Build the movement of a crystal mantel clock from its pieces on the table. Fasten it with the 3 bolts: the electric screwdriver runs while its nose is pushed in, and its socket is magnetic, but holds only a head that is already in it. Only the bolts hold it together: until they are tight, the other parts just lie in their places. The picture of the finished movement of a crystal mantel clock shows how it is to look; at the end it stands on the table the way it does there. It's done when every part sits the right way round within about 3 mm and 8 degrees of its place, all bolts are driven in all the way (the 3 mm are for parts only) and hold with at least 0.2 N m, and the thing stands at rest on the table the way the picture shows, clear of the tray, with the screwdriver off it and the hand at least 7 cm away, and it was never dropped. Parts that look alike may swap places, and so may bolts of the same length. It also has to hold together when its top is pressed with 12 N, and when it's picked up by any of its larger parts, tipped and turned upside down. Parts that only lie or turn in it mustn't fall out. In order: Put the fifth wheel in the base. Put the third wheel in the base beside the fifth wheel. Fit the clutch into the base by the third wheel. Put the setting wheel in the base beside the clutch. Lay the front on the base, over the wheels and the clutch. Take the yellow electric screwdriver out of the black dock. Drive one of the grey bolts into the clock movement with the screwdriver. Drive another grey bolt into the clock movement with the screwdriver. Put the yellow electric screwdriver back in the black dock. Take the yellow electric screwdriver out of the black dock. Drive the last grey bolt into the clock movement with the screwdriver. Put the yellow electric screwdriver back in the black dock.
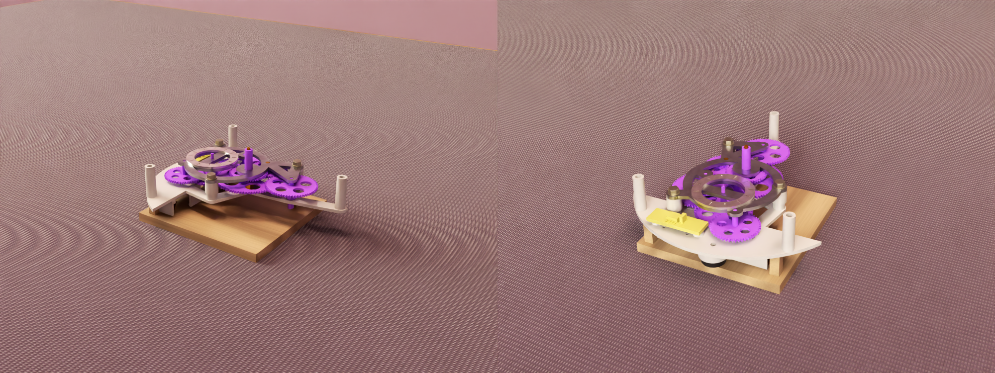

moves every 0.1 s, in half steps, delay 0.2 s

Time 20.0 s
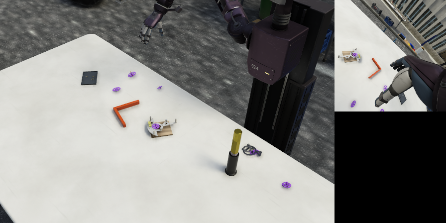C542 R489716609499600499427499432081t513490603i518589604m503589605r489590602l476588586e558670665

R501500498
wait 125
Rm500499500
Ri498500500m500487500r500493501l500499501
Ri497500500m500460488r500468497l501483506
Ri496500500m501453471r501447475l505456499
Ri497500500m502464460r502454458l506447476
Rm502484469r502476461l504464460
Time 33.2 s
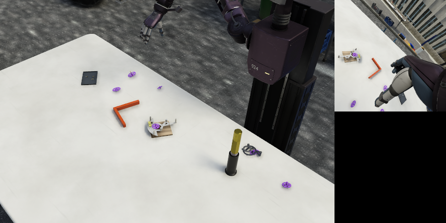C542 R489716609499600499427499432073t513490603i516589604m503562600r489569602l477578590e558670665

Ri499500500r501495479l502487468
Rm500499495r500500491l500500486
Rm500500498r500500495l501500496
Rr500500498
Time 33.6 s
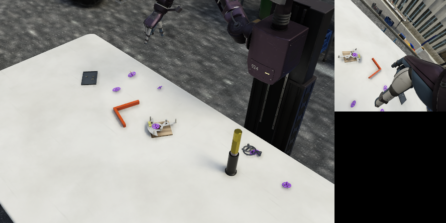C542 R489716609499600499427499432061t513490603i513589604m505537564r492533560l482532554e558670665

Rr500500498
Rl500500499
Rt500508501i500492501l500501498
Rt500511497i500489497
Rt500509497i500493498
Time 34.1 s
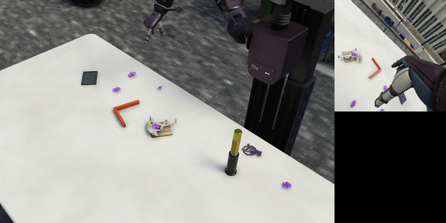C542 R489716609499600499427499432061t513490603i513589604m505537562r492533556l482532551e558670665

Rt500505495i500495494
Rt500505499i500496500
Rt500514500i500486498m500500498r500501499l500500499
Rt501522497i501478496m500500497r500500497l500500498
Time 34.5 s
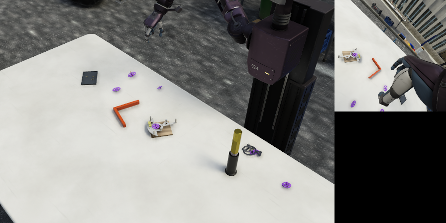C542 R489716609499600499427499432043t513501600i513577601m505537562r491533555l482533550e558670665

Rt501520497i502480495
Rt501512497i501490497m500500497r500500498l501500498
Rt500485499i499514499m500500503r500500502l500500502
Rt498481499i498521502l500500502
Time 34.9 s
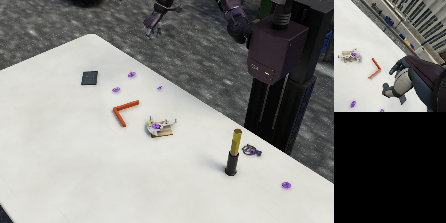C542 R489716609499600499427499432011t514522598i514555597m505537560r492533553l482533548e558670665

Rt497482499r500500502
Rt499492499m500500501r500500501
Ri500502500
hold
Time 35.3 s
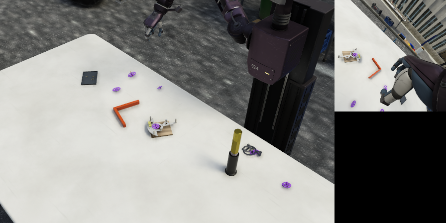C542 R489716609499600499427499432038t512505598i512574599m505537563r492534555l482533550e558670665

R500492496
R500480496e498484499
R499466497e498466499
R501454498e499452502
R501446498e499444502
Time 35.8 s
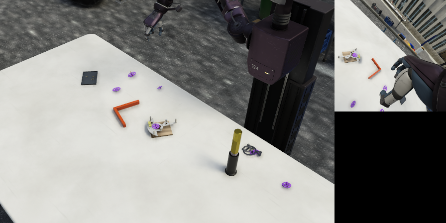C542 R489714609499600499427499432040t512503598i512575599m505537563r492533555l482533550e558669665

R502436497e499436502
R501428498e498428503
R501426498e497424505
R501428498e493424507
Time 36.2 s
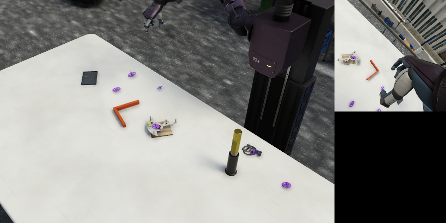C542 R488704609499600499427499432040t512503598i512575599m505537563r492533555l482533550e558658665

R500432496e491426511
R500438496e489432514
R501448498e488440516
R501460498e488450519
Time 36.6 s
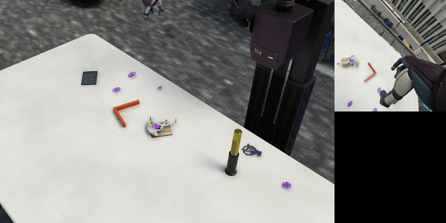C542 R489689609499600499427499432040t512503598i512575599m505537563r492533555l482533550e559644663

R501474498e488464519
Re488480516
hold
hold
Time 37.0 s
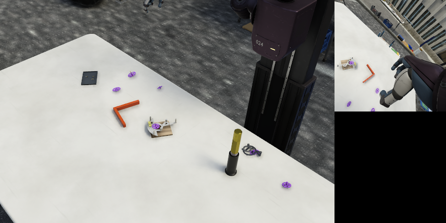C542 R488681609499600499427499432040t512503598i512575599m505537563r492533555l482533550e559635664

hold
hold
hold
hold
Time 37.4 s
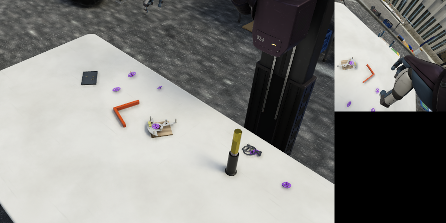C542 R488681609499600499427499432040t512503598i512575599m505537563r492533555l482533550e558634665

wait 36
R499502490502498501500
R492508479503492502500
R486520463506482501500
R480532445508474503500e442516480
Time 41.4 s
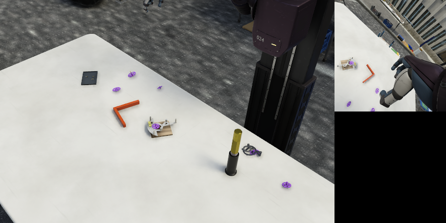C542 R488681609499600500427499431040t512503598i512575599m505537563r492533555l482533550e558634665

R476546429508468503500
R476558414507464504500e417536467
R478574406502460504500e412554464
R485588403498458503500e415574463
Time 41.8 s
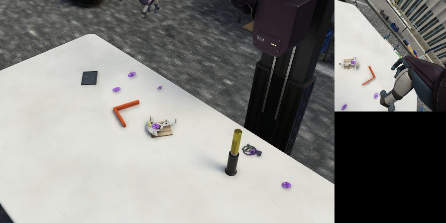C542 R485686600497600504439501421040t512503598i512575599m505537563r492533555l482533550e547637661

R493600406493460503500e423596464
R500612413489464503500e436614467
R506622426486472500500
R513626445482480498500e481636481
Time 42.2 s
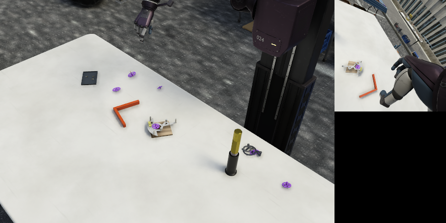C542 R481703581494600503463500407040t512503598i512575599m505537563r492533555l482533550e530651654

R517632468482490498500e507642493
R518632497485500498500e533636504
R520628524489508498500e556624512
R525628546494514499500e573612519
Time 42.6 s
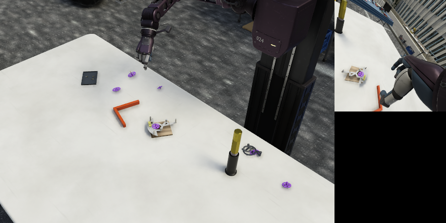C542 R483728570496600491477490403040t512503598i512575599m505537563r492533555l482533550e525678650

R528616565498518499500e582592523
R530604577503520499500e584572524
R530590580506520499500e582554523
R529574575507518500500
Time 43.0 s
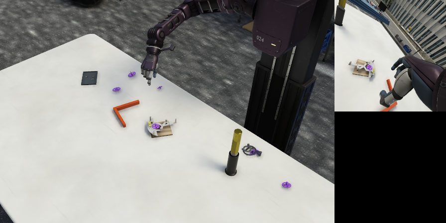C542 R487753578496599486469485406040t512503598i513575599m505537563r492533555l482533550e538700653

R526556564507514500500e557524514
R519536545506510499500
R511518524
R503506507503502499500
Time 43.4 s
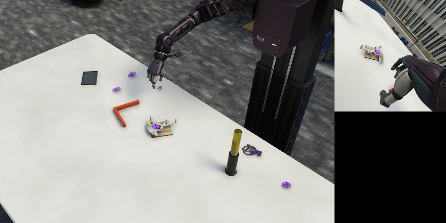C542 R492768593495599490458489410040t512503598i513575599m505537563r492533555l482533550e552708657

hold
hold
R502500497
hold
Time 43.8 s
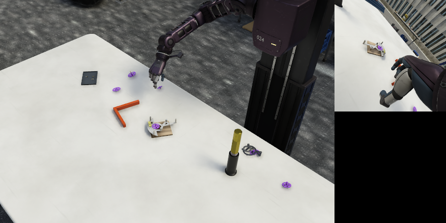C542 R493771596496600491455490411040t512503598i513575599m505537563r492533555l482533550e555709658

hold
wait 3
B500501493
B500503477
B500505461
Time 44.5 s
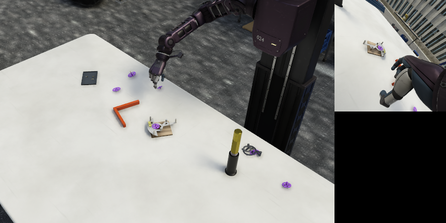C542 R494771596496600492455491411040t512503598i513575599m505537563r492533555l482533550e555709658

B500506453
B500505456
B500504469
hold
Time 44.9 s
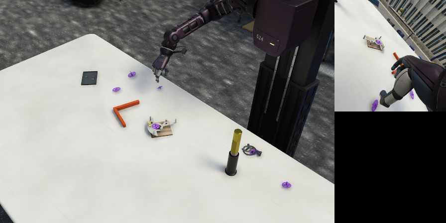C542 R498771610495600492445491417040t512503598i513575599m505537563r492533555l482533550e564709663

hold
hold
hold
hold
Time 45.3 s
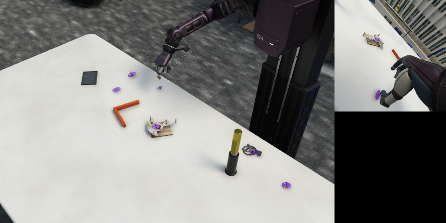C542 R499771614494600492442491419040t512503598i513575599m505537563r492533555l482533550e569709665

hold
hold
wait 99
R501504498505502503500t500502500i500499500
R504516498515502514500t501506500i501494500m500500499r500500499l500500499
